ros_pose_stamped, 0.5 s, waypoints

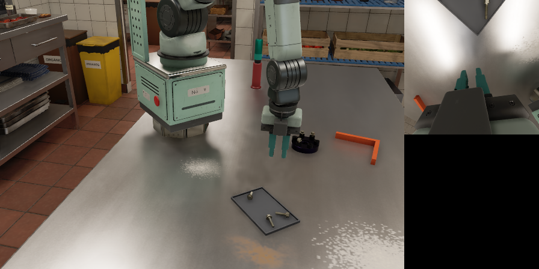R 66 -416 840, 8 8 -99, -70 72 0, 21. Camera -540 -1012 1318, 47 75 -46, 85 -53 0
pose: {position: {x: 0.0661, y: -0.4157, z: 0.8403}, orientation: {x: -0.375, y: 0.925, z: 0.020, w: 0.051}}
gripper: {position: 0.0214}

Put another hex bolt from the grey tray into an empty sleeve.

pose: {position: {x: -0.0536, y: -0.4587, z: 0.8239}, orientation: {x: -0.331, y: 0.900, z: 0.098, w: 0.267}}
